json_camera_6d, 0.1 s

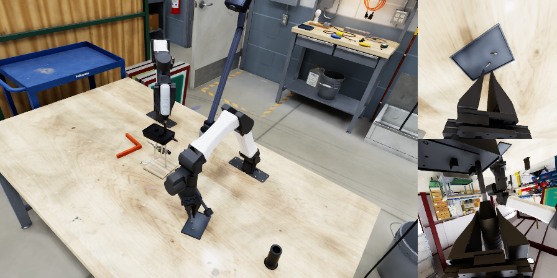R -176 -103 1153, 12 88 -46, 98 -3 19, 36. L -65 291 1081, -10 79 60, -90 19 -39, 13. Camera 921, 9 -80 -60
{"right": {"position": [-0.176, -0.103, 1.153], "rotation": [-0.150, 0.475, 0.867, 0.982, -0.033, 0.188], "gripper": 0.036}, "left": {"position": [-0.065, 0.291, 1.081], "rotation": [0.426, 0.578, -0.695, -0.899, 0.188, -0.395], "gripper": 0.013}}

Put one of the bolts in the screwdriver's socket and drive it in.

{"right": {"position": [-0.176, -0.102, 1.152], "rotation": [-0.153, 0.456, 0.877, 0.982, -0.032, 0.188], "gripper": 0.026}, "left": {"position": [-0.065, 0.291, 1.081], "rotation": [0.427, 0.578, -0.695, -0.899, 0.188, -0.396], "gripper": 0.013}}
